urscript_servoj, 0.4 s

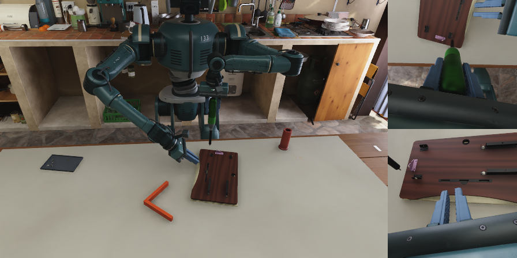R joints 79 31 -120 92 -45 19 -71, 431 -2 823, 1 73 -68, 100 0 0, 12. L joints 90 32 -87 123 -88 93 79, 339 75 1006, 0 0 -100, -21 -98 0, 33. Torso joints 423. Base. Camera 1277 -111 1543, -83 10 -55, 10 99 2
servoj([1.3868, 0.5418, -2.0938, 1.6121, -0.7914, 0.3352, -1.2460]) # right
rq_move(228) # right
servoj([1.5722, 0.5523, -1.5136, 2.1439, -1.5416, 1.6185, 1.3821]) # left
rq_move(179) # left
set_torso([0.423])
set_base([0.000, 0.000, 0.0000])

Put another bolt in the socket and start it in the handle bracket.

servoj([1.4725, 0.2744, -2.2609, 1.4999, -0.8204, 0.2456, -1.0179]) # right
servoj([1.5216, 0.6934, -1.5444, 2.2608, -1.6025, 1.5942, 1.3562]) # left
rq_move(255) # left
